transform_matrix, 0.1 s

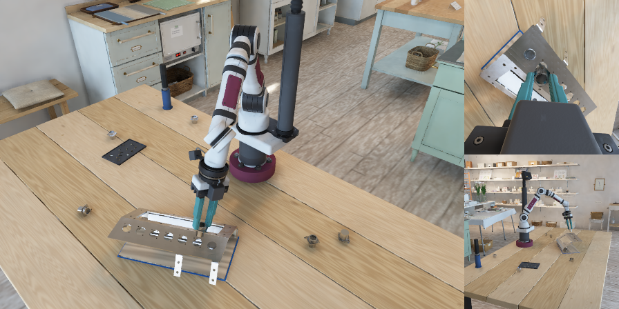R 422 189 174, 23 -6 -97, 93 -29 24, 24. Camera 838 678 850, -59 -55 -59, -68 73 0
matrix: 0.298 0.926 0.233 0.422 0.954 -0.293 -0.057 0.189 0.015 0.239 -0.971 0.174; gripper: 0.024

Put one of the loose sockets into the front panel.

matrix: 0.289 0.926 0.242 0.429 0.957 -0.281 -0.066 0.180 0.007 0.251 -0.968 0.157; gripper: 0.014
